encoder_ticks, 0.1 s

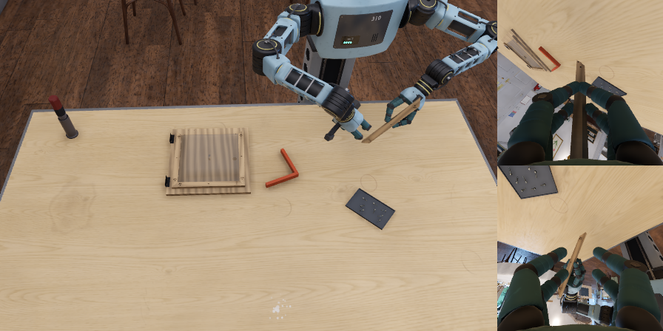R joints 100 41 -90 74 -51 94 4, 505 -148 1042, -26 49 -83, -85 -52 -4, 35, tips 19 -26 131, 19 26 131, -19 26 131, -19 -26 131. L joints 68 62 -78 131 77 -43 -49, 419 42 945, 28 -69 -67, 53 69 -49, 0, tips 19 4 131, 19 -6 132, -19 -15 132, -19 15 132. Torso joints 657. Base. Camera 1272 -632 1995, -58 11 -81, 18 98 1
3182,2515,1020,2886,1463,3114,2094,35,19,-26,131,19,26,131,-19,26,131,-19,-26,131,2823,2756,1160,3542,2925,1563,1492,0,19,4,131,19,-6,132,-19,-15,132,-19,15,132,657,0,0,2048

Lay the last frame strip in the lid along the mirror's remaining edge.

3165,2510,1026,2878,1492,3109,2106,36,19,-26,131,19,25,131,-19,26,130,-19,-25,131,2798,2735,1155,3559,2778,1628,1503,0,19,-9,124,19,15,120,-19,9,121,-19,-8,121,657,0,0,2048
